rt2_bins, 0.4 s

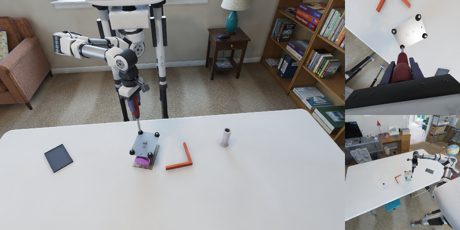R 666 18 276, -1 1 -100, 86 -51 -1, 37. Base. Camera 1349 125 851, -72 6 -69, 9 100 -1

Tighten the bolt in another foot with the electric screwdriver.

0 128 128 126 128 128 128 192 128 128 128
